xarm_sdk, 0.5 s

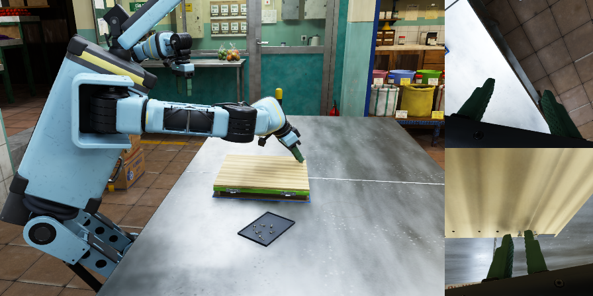R 713 -128 69, 53 -5 -85, 12 99 1, 17. L 399 302 267, 0 0 -100, -28 96 0, 66. Base. Camera 37 -1216 563, 31 89 -34, 94 -34 -3
right.set_servo_cartesian([713.4, -127.9, 68.9, 179.3, 32.0, 172.8])
right.set_gripper_position(132)
left.set_servo_cartesian([398.9, 302.1, 267.1, 179.7, 0.0, -163.9])
left.set_gripper_position(513)
base.move(0.0, 0.0, 0.0)

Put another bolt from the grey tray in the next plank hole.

right.set_servo_cartesian([663.5, -179.2, 106.1, 165.8, 20.4, 159.7])
left.set_servo_cartesian([398.8, 301.9, 267.2, 179.7, 0.0, -163.9])
